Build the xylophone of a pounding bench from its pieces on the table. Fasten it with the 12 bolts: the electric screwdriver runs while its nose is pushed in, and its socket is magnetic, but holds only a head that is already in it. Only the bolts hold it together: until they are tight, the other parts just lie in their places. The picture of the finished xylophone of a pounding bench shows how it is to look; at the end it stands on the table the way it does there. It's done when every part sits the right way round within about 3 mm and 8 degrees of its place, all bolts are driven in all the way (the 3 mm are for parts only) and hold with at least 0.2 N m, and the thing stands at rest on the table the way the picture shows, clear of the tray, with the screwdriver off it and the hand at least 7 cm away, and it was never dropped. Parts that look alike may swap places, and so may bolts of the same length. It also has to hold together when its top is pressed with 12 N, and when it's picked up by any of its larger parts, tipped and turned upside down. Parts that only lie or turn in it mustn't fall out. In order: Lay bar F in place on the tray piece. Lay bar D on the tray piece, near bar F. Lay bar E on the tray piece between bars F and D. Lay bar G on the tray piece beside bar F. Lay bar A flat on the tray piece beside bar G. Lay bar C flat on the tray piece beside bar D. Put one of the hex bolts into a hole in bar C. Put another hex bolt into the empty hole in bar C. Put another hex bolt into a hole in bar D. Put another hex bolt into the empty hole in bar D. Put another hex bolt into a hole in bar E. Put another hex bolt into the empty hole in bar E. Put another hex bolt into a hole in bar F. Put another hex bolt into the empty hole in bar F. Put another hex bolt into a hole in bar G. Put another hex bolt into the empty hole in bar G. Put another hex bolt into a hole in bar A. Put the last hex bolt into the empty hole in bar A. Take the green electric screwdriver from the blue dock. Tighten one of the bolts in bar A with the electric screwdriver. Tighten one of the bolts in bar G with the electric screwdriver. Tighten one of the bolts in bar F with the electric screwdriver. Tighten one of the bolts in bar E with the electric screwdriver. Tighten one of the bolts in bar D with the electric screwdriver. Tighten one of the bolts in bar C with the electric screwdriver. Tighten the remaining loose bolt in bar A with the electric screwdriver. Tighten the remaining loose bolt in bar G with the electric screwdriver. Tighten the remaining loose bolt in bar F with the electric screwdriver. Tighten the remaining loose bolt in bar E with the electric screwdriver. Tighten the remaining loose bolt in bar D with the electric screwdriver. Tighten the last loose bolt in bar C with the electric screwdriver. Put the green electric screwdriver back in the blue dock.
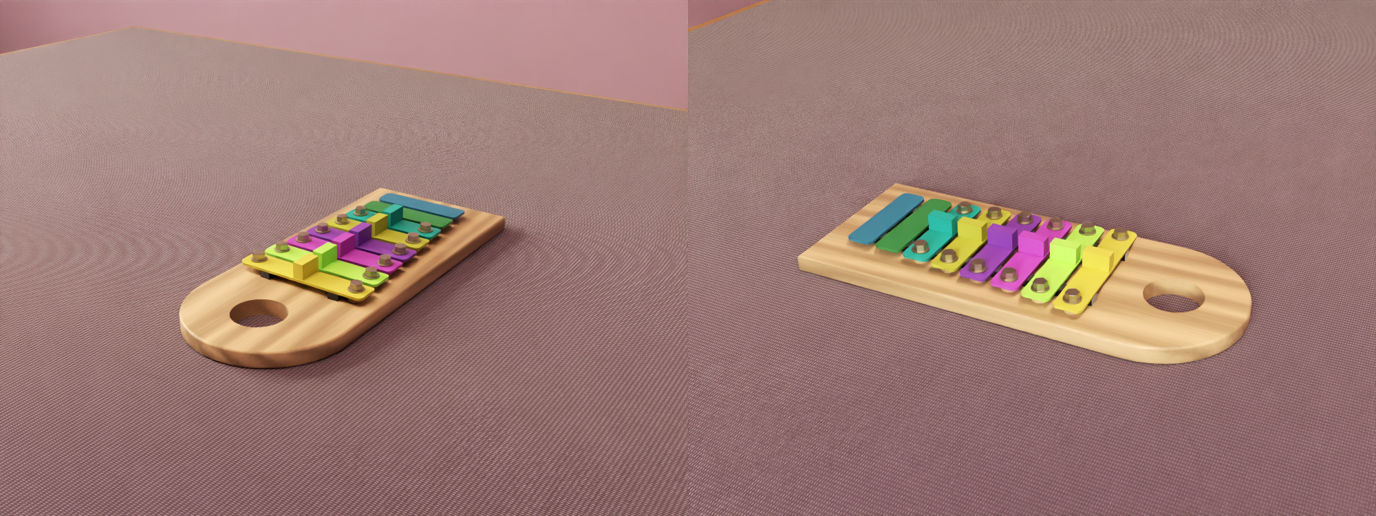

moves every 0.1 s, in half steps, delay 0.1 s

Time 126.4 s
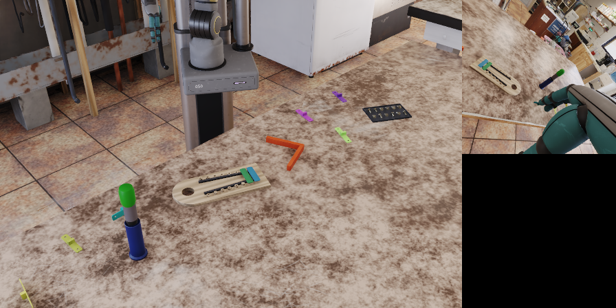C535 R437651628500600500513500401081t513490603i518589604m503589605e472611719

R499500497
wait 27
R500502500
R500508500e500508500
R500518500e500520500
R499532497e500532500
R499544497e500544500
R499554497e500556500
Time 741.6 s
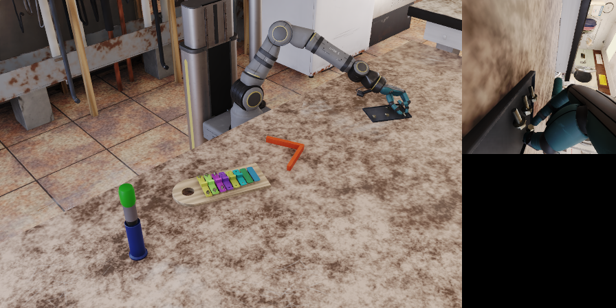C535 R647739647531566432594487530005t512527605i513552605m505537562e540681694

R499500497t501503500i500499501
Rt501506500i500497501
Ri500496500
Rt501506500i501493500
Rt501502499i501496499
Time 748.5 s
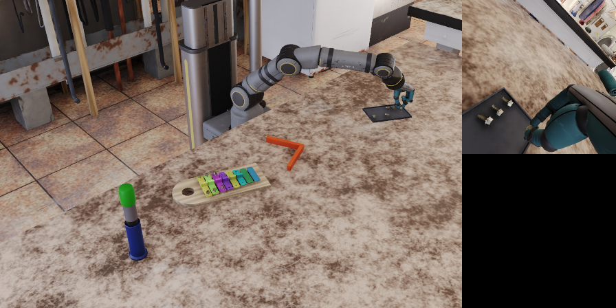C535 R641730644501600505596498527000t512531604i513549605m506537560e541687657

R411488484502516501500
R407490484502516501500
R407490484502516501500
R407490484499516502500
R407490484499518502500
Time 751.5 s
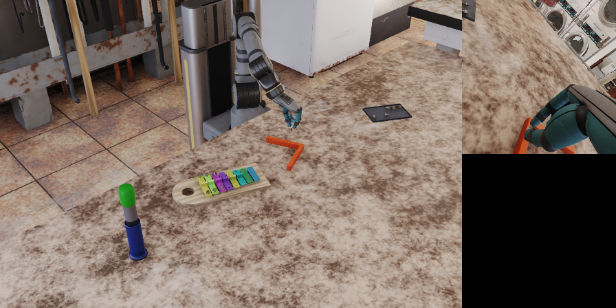C535 R541724604505600503580498440000t512531604i513549605m506537560e506672693

R426500444499526502500
R424500443500526500500
R427502442500526500500
R428504441500524500500
R431506440499522502500
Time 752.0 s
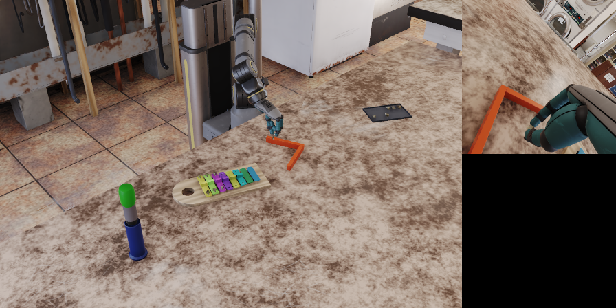C535 R525724592505600502566498424000t512531604i513549605m506537560e506671685

R429508439499522502500
R431508440499522502500
R430508437500522500500
R432508438500522500500
R430508437500522500500
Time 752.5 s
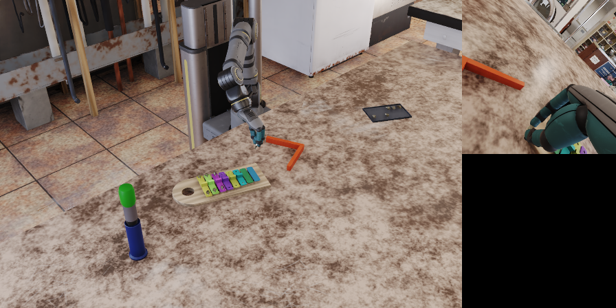C535 R510725579505600501553499415000t512531604i513549605m506537560e505672674

R432508438499520502500
R430508437499520502500
R434508439499520502500
R435508440498520499500
R441508446498518499500
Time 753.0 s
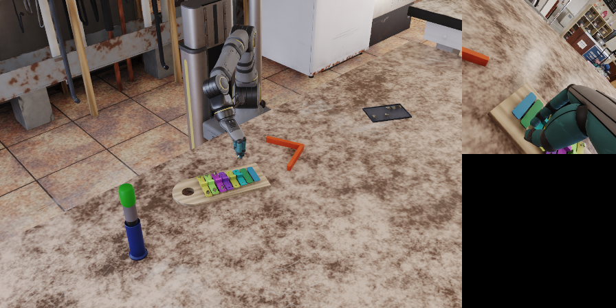C535 R496727567505600501541499409000t512531604i513549605m506537560e504674662

R451506454498516499500
R462506466499512502500
R472504476499508502500
R483502485
hold
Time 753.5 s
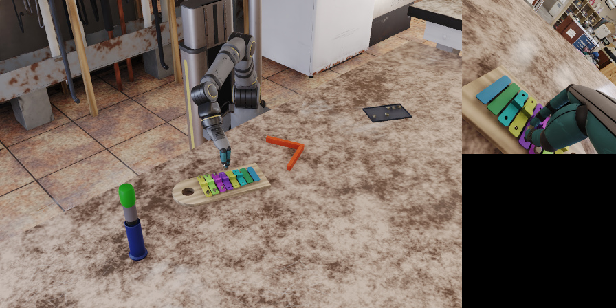C535 R488728559505600500532498405000t512531604i513549605m506537560e502677656

R498500496500502500500
hold
hold
hold
hold
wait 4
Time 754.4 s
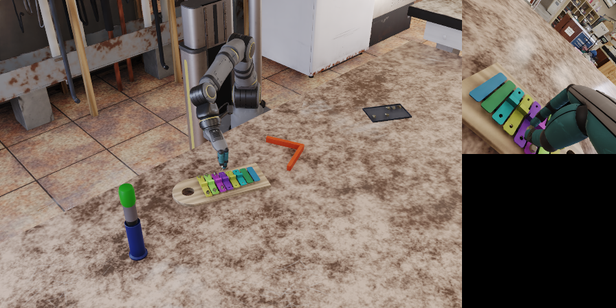C535 R487728558505600500531498405000t512531604i513549605m506537560e502677655

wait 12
R500502500
R500506500
R500510500
R502512501
R502512501498500499500
R502512501
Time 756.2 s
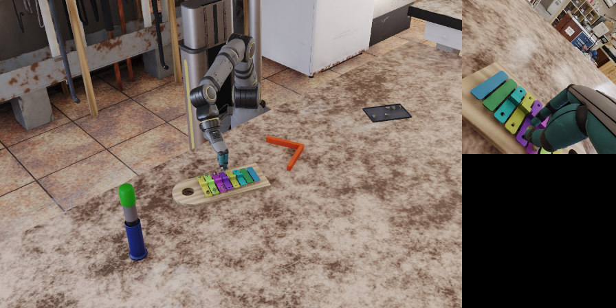C535 R487730558505600500531498405000t512531604i513549605m506537560e502677655

R500510500t501501500
R500508500
hold
R503504499
hold
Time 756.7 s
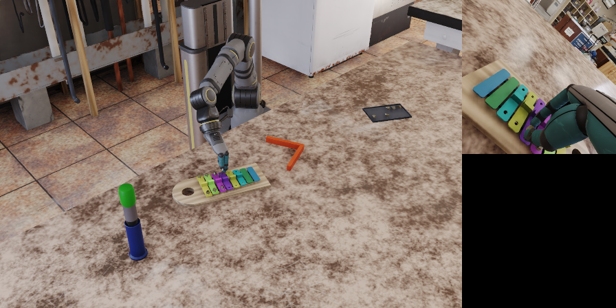C535 R487732559505600499531497405000t513530604i513549605m506537560e502677655

hold
R503500499502500497500
R502500501502500492500
R497500498506500482500
R492500498509500473500
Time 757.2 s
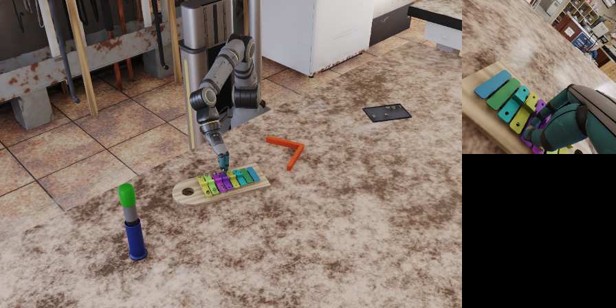C535 R488732559508600500531497405000t513530604i513549605m506537560e502677655

R489500496512498465500
R487500495512500461500t499502500
R487502495513500459500
R487502495513500459500
R489504496512500461500t500502499
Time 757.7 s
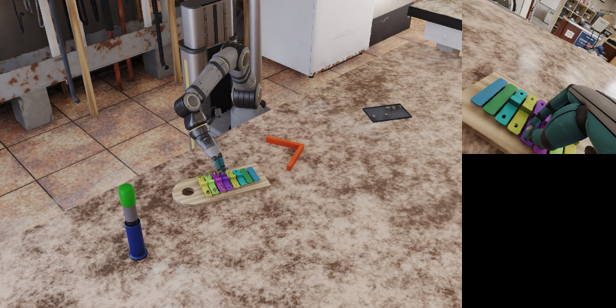C535 R486732558535593509530497405000t512531605i513549605m506537560e495683647

R489504496512500465500
R492504498507500476500
R497502498504500486500
hold
hold
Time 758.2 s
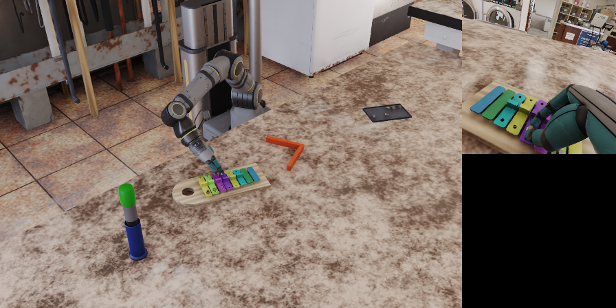C535 R485732558549586513530497405000t512531604i513549605m506537560e491687643

hold
hold
Rt501501500
hold
hold
hold
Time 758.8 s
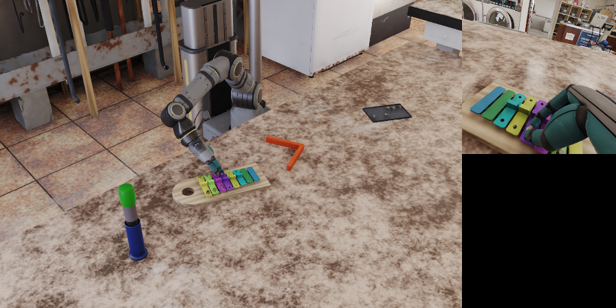C535 R485732558550586513530497405000t513530604i513549605m506537560e491687643

hold
hold
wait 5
Rt500502499
hold
hold
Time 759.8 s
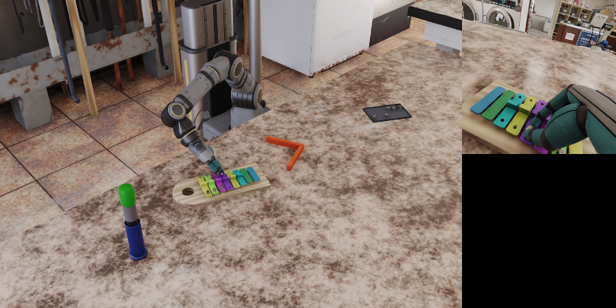C535 R485732558550586513530497405000t513531604i513549605m506537560e491687643

R500500500501500503500
R502502501501500505500
R503502499502500508500
R503504499504500509500
R503504499502500508500
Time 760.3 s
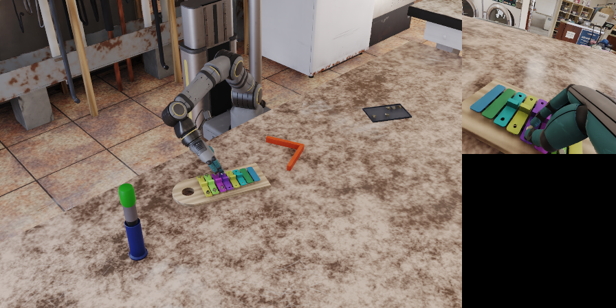C535 R485733558546587514530499405000t513531604i513549605m506537560e491687643

R502504501501500505500
R502504501
hold
Rt500501500
Rt500501500i500499500
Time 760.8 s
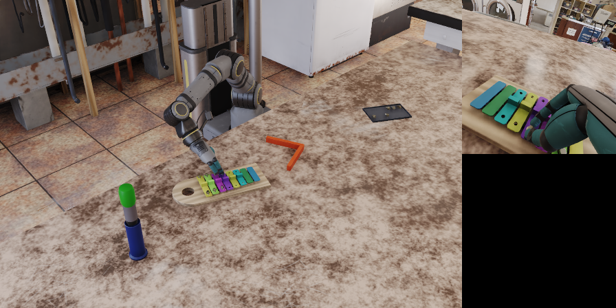C535 R485733558544588514530500405000t513531604i513549605m506537560e492687643

Rt500499500i500501500
Rt500498500i500502500
Ri500502500
hold
Rt500499500m500500501
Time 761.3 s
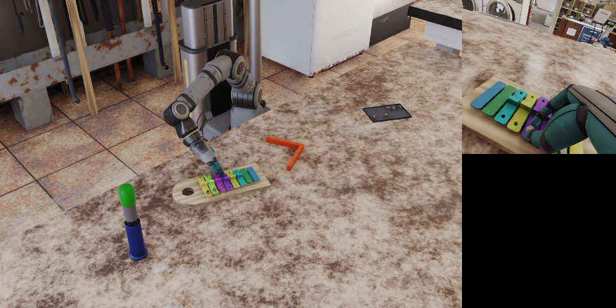C535 R485733558544588514530500405002t512529604i513551606m506537560e492687643

Rt500499500
Rt500499500m500500501
Rm500500501
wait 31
R501496498
R501490498
R506480501500498500500
R512470507500496500500
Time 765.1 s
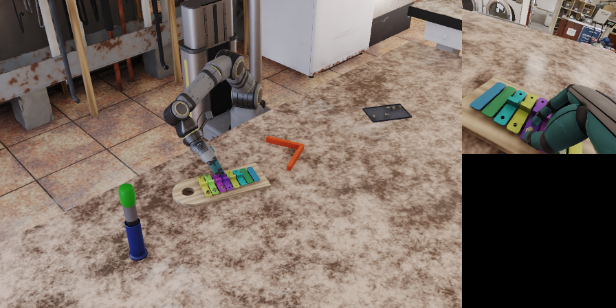C535 R485733558544588514530500405004t512528604i513551606m506537562e492687643

R530462516501490498500
R550458525501486498500
R573464537502478497500
R592472548502472497500
R606482556502468497500
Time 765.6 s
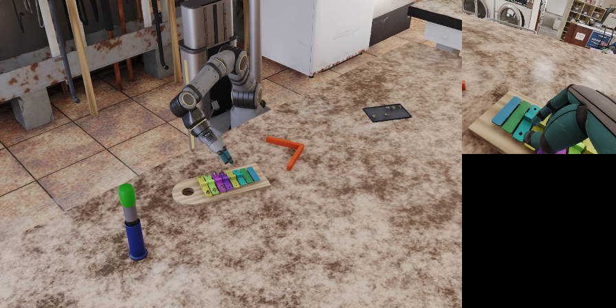C535 R494725562544588519538500408004t512528604i513551606m506537562e494684646

R615490562502466497500
R621494563502464497500
R623498564502462497500
R623500564505462496500
R623500564505464496500
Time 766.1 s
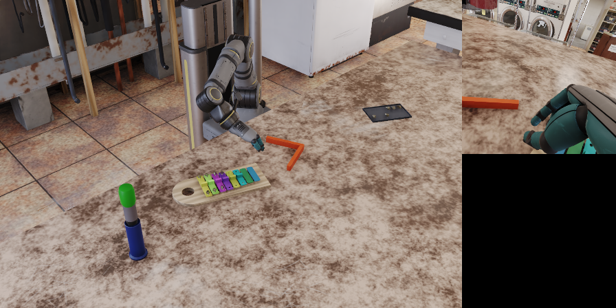C535 R517724575540587530560500420004t512528604i513551606m506537562e501678655

R623500564505464496500
R623498564505464496500
R620498565504464498500
R622498566504464498500
R622498566504464498500
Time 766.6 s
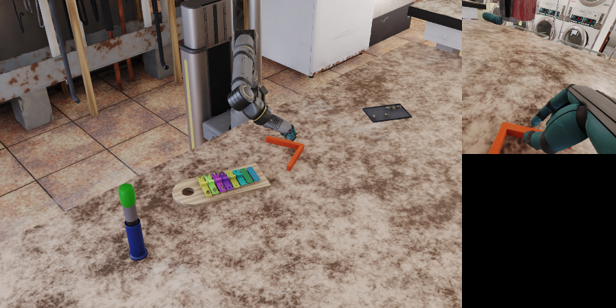C535 R542724588533585542578501437004t512528604i513551606m506537562e506675660

R624502565505464496500
R624500565505464496500
R624500565505464496500
R622498566504464498500
R623498564504464498500
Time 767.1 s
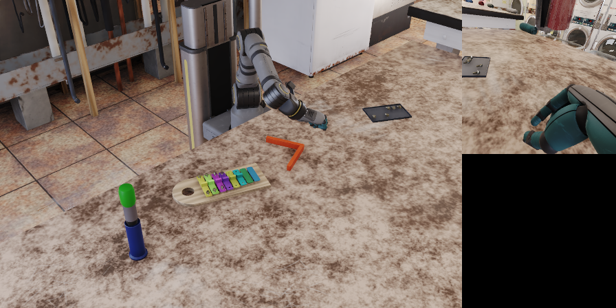C535 R569723604521583552592500462004t512528604i513551606m506537562e512675661

R623498564504464498500
R624500565505464499500
R623500567505464499500
R623500567505464499500
R623504567504466498500
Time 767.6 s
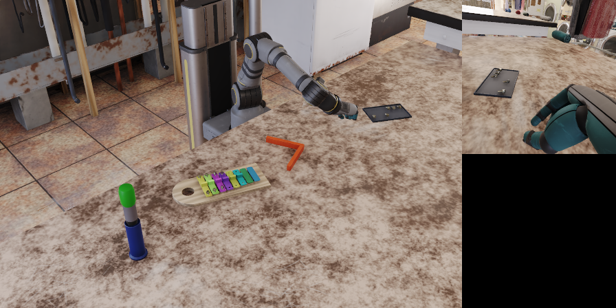C535 R594723617507581558599501487004t512528604i513551606m506537562e520679654

R623508564504466498500
R613516561505468499500
R600524555505472499500
R579526543503478499500
R558524532501484498500
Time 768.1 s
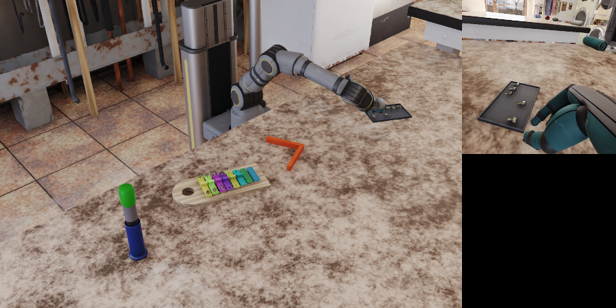C535 R614726628495579561600501508004t512528604i513551606m506537562e531686648

R535518519501490498500
hold
hold
hold
hold
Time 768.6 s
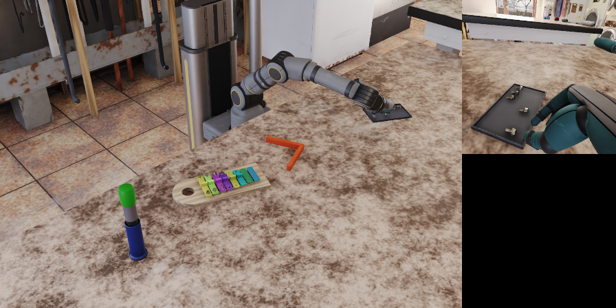C535 R620729631492579561599500513004t512528604i513551606m506537562e537691645

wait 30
R501502503506500501500
R501506505515500502500
R502512513528500503500
R503518518537500504500
R503524523544500505500
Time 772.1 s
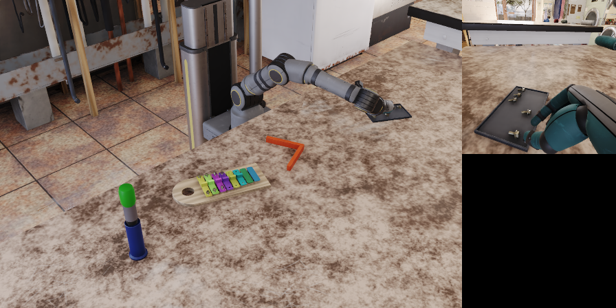C535 R620731634491570570599500513004t512528604i513551606m506537562e538694643

R502524524545500506500
R503524523545500506500
R503526523541500506500
R501528514530500504500
R499526509
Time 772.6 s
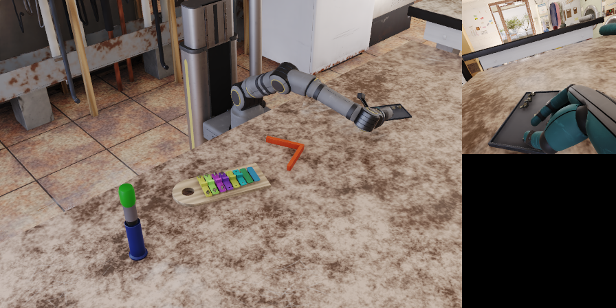C535 R621735639488547588599500514004t512528604i513551606m506537562e539700639

R500520504509500501500
R499514502
R497510501
R494506499
R491502499500510500500
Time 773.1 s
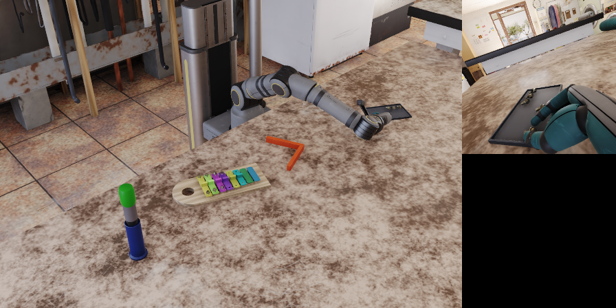C535 R621738639488543589599500514003t513528604i513551606m506537562e539701638

R488500500500520500500t500499501
R487500502500528500500
R487502499500532500500
R488502500499534502500
R488502500499534502500
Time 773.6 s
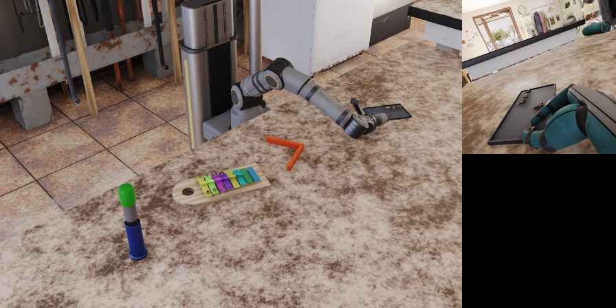C535 R619739639504543590600500496004t513527605i513551606m506537562e532693641

R489502503499534502500
R489502503498532499500
R486500503500532500500
R486498503500532500500
R489498503500524500500
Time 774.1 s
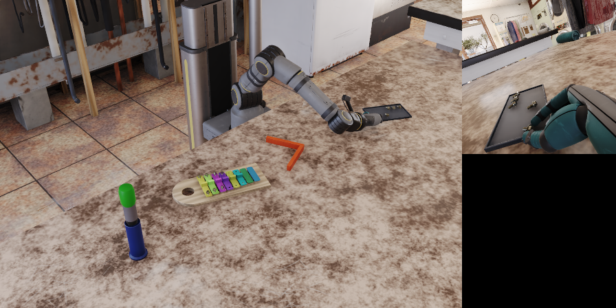C535 R617739640525543587596500472004t513527605i513551606m506537562e525685647

hold
R498500499498506492500
R501502498493502484500
R501502498493500484500
hold
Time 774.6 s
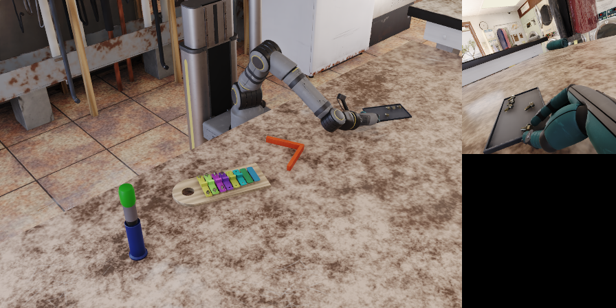C535 R617739640532544584594495466004t513527605i513551606m506537562e523683649

hold
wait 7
R498502499
hold
hold
hold
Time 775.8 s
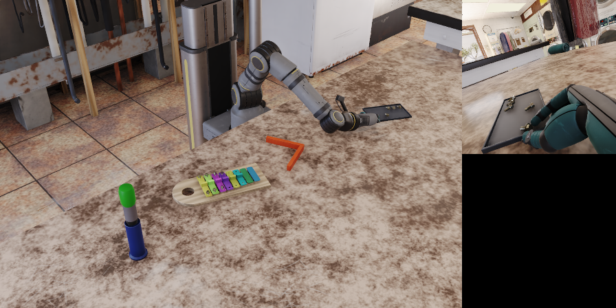C535 R617740640533544583594492467004t513527605i513551606m506537562e523683648

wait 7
R500500500
R500502500
hold
Rt500500499
Rt499500499
hold
Ri499501500
hold
hold
Ri499501499
hold
hold
hold
Ri499500501
hold
Rt500499501
hold
hold
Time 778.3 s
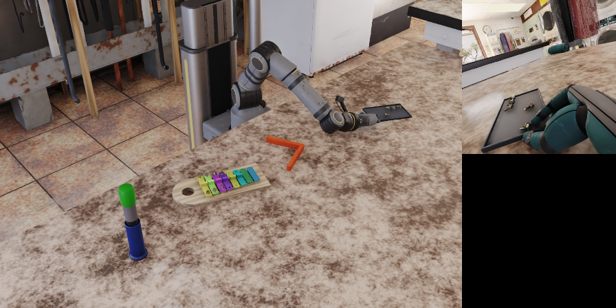C535 R617740640534544583594491467005t513527605i513551605m506537562e523683648

Ri499501500
hold
Rt499500499
hold
hold
Ri499502500
hold
hold
hold
Rt500500501
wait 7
Ri499501501
hold
Rt499499499
hold
hold
Ri499502500
R503500499503500507500t500500501
R505500499507500516500
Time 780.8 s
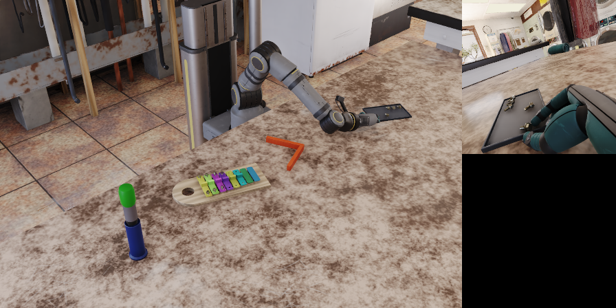C535 R617740640534544583594492467005t512527604i513551606m506537562e523683648

R507498497507500516500
Rt500501500
Ri499503500
R499498502
R499500502
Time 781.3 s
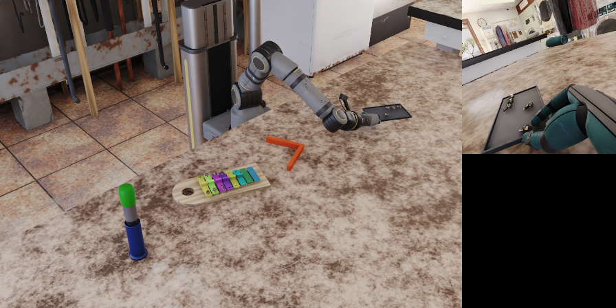C535 R618739640530543585594500467005t512526605i513552605m506537562e524683648

R498502503500502500500
R495500504500510500500t501501499
R492498505500518500500
R493498503500518500500
R495498501t500499500
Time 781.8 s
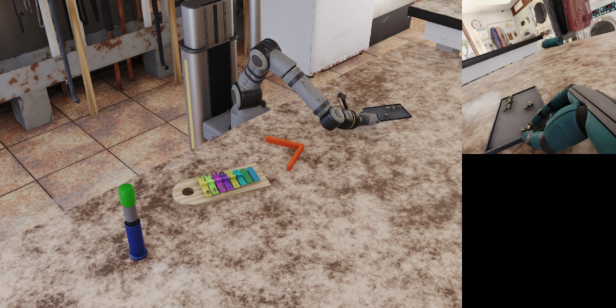C535 R617739640536543582592500460005t513528604i513554605m506537562e522681651

R498500499502506501500t500503499i501496499
R501502498t500508498i501491497m500500498
Rt501513496i502487496m500500497
Rt501510497
Rt499494502i499506503m500500502
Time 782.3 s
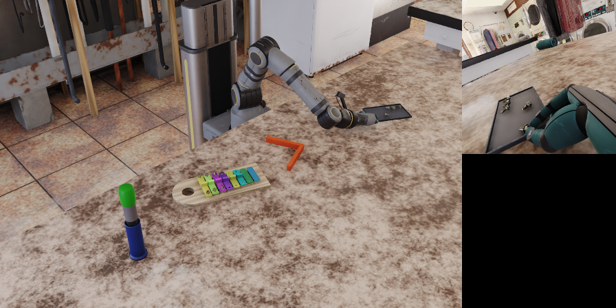C535 R617739640538543582591500458000t514533603i514543602m506537560e522681652

Rt499493502m500500502
Rt499492502i499507502
Rm500500501
Rt500498500i500502500
Rt500501500
R501500498i499502500
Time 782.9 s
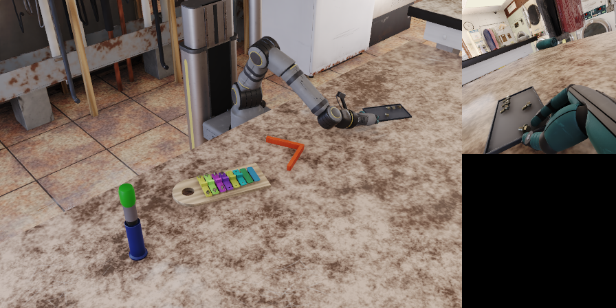C535 R617739640538543582591500458005t513526605i513551605m506537562e522681652

hold
hold
hold
Ri499502501
hold
hold
hold
hold
Ri499503501
hold
Ri499503500
hold
Ri499503500
hold
hold
hold
hold
hold
hold
hold
hold
hold
Ri499503501
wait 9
R500500500
hold
R499500502i500503500
R501500503
R501500505i500502500
R500500504
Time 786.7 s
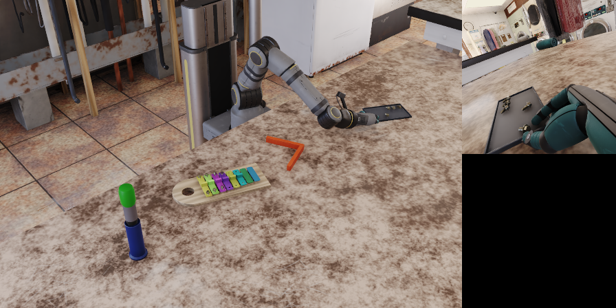C535 R617739640538543582591500457006t513527605i513553605m506537562e522681652

R497500505498506499500i499500500
R492498505498516499500
R492498505499520502500i500499500
R493500503i500498500
hold
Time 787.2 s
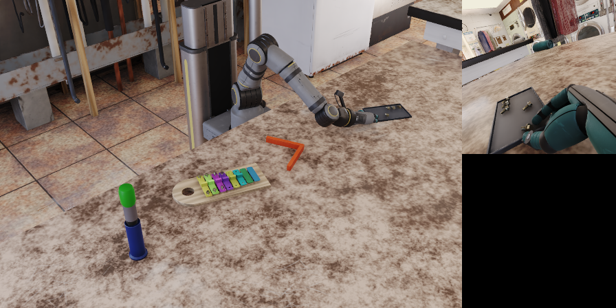C535 R617739642544544578587500451006t513527605i513553606m506537562e520678656

R501502498i500498500
hold
hold
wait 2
Ri500500499
R500502500500500500500m499499500
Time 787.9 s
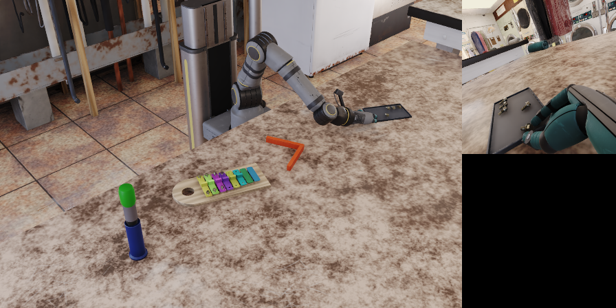C535 R617739641546544577586500449004t513527605i513551605m505536562e520678656

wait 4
Ri499501501
hold
hold
Rt500498500i499503501m500501500
Ri499504501
Ri499505500
hold
Ri499505500
Ri499505501
hold
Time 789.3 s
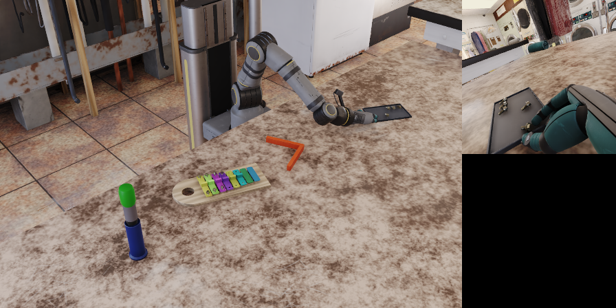C535 R617739642546544578586500449008t513525605i513554605m505537562e520678656

Ri499505501
hold
hold
Ri498504501
hold
hold
hold
hold
hold
R501502498
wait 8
Ri499505500
hold
hold
hold
Ri499503501
hold
hold
hold
hold
hold
Ri498502501
hold
hold
Ri499502500
hold
hold
hold
hold
hold
hold
R498498499
R498492499
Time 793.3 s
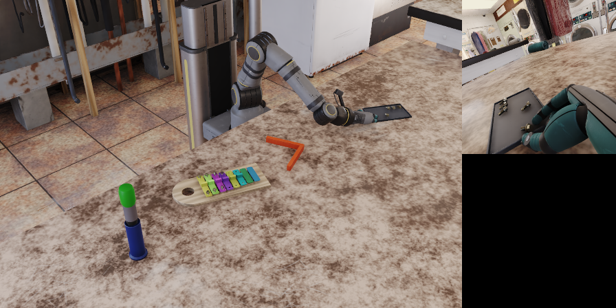C535 R617739641546544577586500449008t513525605i513554606m505537562e520678656

R500482500499500502500
R502472501496502502500t500502500i500499500
R503466502490504506500t500504499i500495499
R507462504483508509500t501508498i502491498m500499498
R509464505477510514500t500501500i500498500m500499500
